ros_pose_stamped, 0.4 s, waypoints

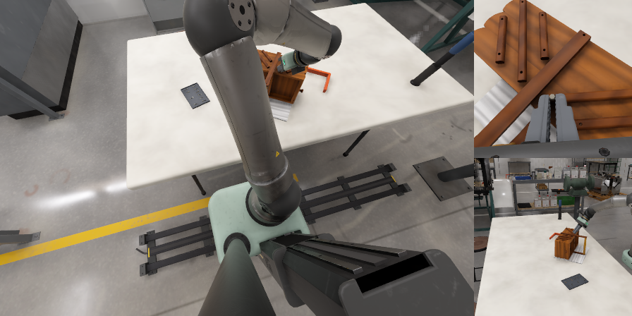R 512 -207 172, 64 10 -76, 15 -99 0, 6. Base. Camera -11 134 611, 39 -11 -91, -28 -96 0
pose: {position: {x: 0.5123, y: -0.2065, z: 0.1717}, orientation: {x: -0.936, y: -0.069, z: -0.345, w: 0.027}}
gripper: {position: 0.0060}
base: {forward: 0.0000, left: 0.0000, turn_left: 0.000}

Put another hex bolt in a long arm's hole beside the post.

gripper: {position: 0.0210}
base: {forward: 0.0000, left: -0.0002, turn_left: 0.000}
